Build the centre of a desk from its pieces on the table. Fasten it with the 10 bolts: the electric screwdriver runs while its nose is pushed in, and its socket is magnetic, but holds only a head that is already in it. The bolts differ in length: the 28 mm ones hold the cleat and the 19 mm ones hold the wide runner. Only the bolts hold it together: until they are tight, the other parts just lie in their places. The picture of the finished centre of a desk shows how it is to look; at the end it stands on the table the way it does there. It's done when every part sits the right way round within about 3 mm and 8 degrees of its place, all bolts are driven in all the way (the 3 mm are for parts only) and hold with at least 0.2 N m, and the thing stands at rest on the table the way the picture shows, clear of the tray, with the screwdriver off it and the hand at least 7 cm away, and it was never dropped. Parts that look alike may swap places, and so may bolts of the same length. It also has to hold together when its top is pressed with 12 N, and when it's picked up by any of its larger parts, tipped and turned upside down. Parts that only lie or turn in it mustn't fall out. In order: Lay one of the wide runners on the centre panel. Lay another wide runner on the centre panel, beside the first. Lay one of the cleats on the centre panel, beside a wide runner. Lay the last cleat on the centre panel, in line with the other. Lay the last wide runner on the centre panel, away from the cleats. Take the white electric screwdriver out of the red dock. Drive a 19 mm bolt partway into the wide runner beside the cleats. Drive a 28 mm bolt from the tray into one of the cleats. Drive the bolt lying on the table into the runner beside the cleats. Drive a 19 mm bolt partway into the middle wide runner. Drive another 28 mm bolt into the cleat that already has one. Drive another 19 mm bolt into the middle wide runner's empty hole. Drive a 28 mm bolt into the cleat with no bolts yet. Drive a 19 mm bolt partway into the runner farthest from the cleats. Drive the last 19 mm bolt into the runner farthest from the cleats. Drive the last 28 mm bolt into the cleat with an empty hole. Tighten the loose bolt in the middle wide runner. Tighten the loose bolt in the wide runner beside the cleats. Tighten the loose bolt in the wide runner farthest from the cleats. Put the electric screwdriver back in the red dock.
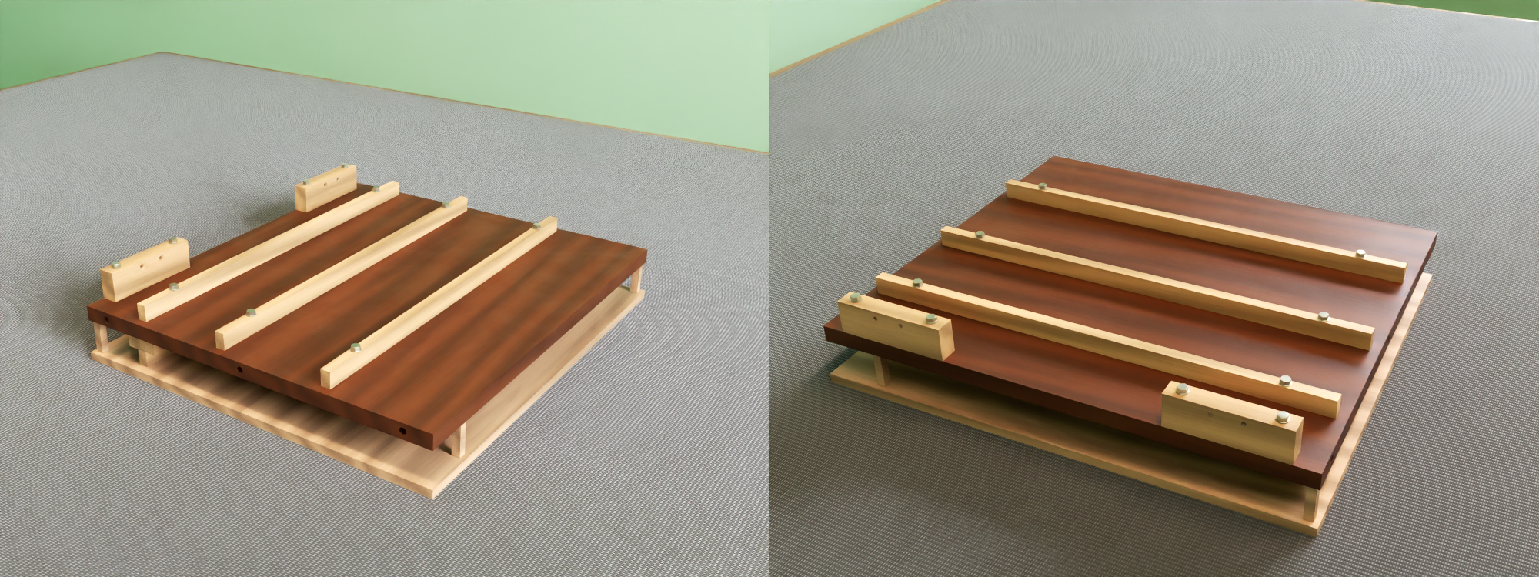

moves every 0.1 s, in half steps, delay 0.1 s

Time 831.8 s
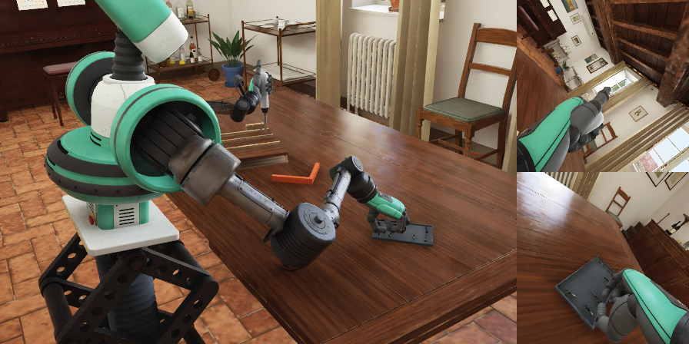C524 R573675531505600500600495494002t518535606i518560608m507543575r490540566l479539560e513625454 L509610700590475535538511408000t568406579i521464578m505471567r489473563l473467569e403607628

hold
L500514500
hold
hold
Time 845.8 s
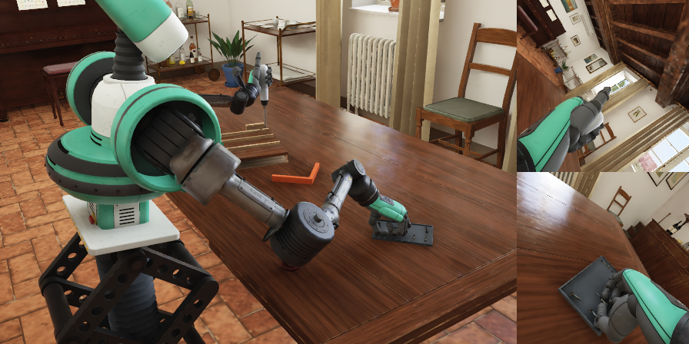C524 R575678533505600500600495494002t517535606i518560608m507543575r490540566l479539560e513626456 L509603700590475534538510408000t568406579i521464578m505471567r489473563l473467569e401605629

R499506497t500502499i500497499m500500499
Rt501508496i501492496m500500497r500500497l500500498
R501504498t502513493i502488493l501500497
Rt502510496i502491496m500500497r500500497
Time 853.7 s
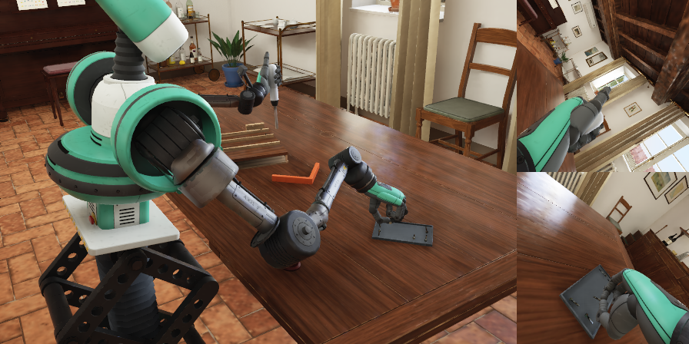C524 R575670537510599491600490501000t518541606i519554608m507546563r490543556l478542551e507633463 L519600688591471529531503405000t568406579i521464578m505471567r489473563l473467569e404606628

R499484538471478487500 L562478420488516485500
R502484537471478485500 L563476418486516485500
R498484535471478485500 L564476417484516486500e545512488
R496482535473480486500 L560474415484518486500
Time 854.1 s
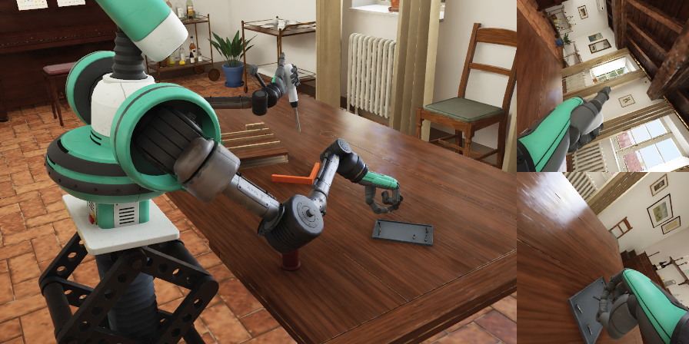C524 R575666544522593472597483520000t518541606i519554608m507546562r490543556l478542551e510630471 L532596671590463522520491402000t568406579i521464578m505471567r489473563l473467569e412609626

R494482536473480486500 L556474414486518485500
R494482536471478485500 L556476414486516485500e548510479
R496486535471478485500 L559480413485516484500
R496488535471478487500i503485488 L562480416485516484500
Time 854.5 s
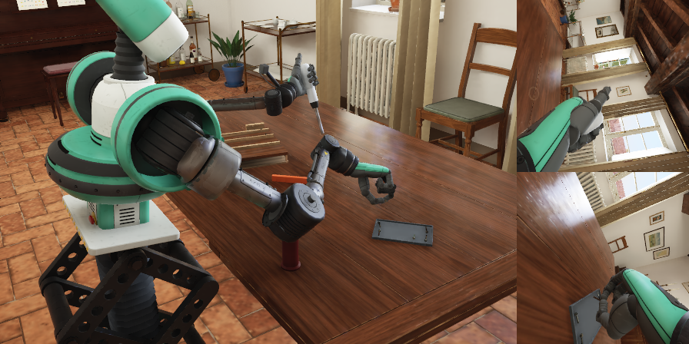C524 R575662551537583458590479538000t518541606i519554608m507546562r490543556l478542551e511627478 L545591653588454515506479402000t568406579i521464578m505471567r489473563l473467569e421612622

R495488537471478487500 L562484422484516486500e558506470
R495486537473478486500 L559482423486516486500
R496484535473480486500 L555482424488516487500
R496484535471480485500 L546484436489512490500e545500469
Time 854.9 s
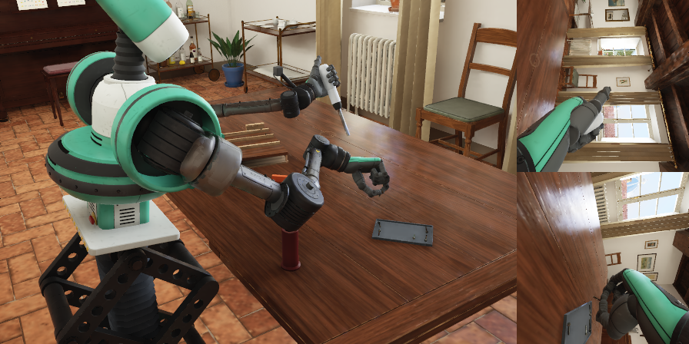C524 R575659558552569449581481556000t518541606i519554608m507546562r490543556l478542551e511624485 L558587636583445511492469405000t568406579i521464578m505471567r489473563l473467569e434614616

R495486537471478487500 L531486454492508493500
R496488535471478487500e502482524 L518490474495506496500r500498495
R495488532473478486500 L506492489
R496488530473478486500
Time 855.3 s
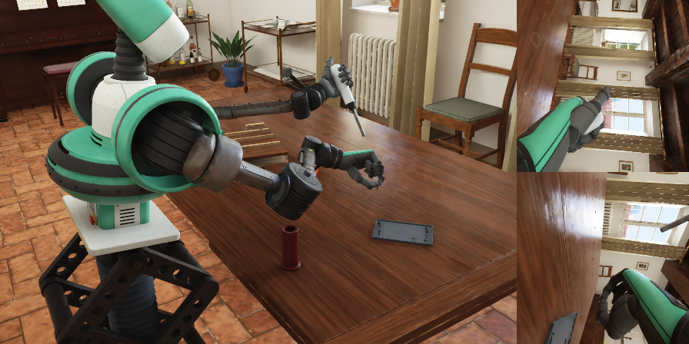C524 R575656566566551445569487571000t518541606i519554608m507546562r490543556l478542551e511621491 L564585627581442509484465408000t568406579i521464578m505471567r489473563l473467569e441614610

R495488532471478487500
R497486533471478487500
R497486533473478486500t502515491
R497484531473478486500
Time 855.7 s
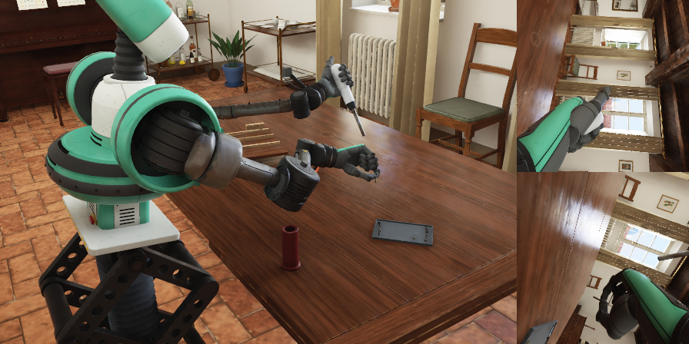C524 R574653573579532448556498583000t518541606i519554608m507546562r490543556l478542551e510619496 L564585627581442509484465408000t568406579i521464578m505471567r489473563l473467569e441614610

R499484532471480485500
R497486533471480487500
R497486533471478487500
R497484531471478487500
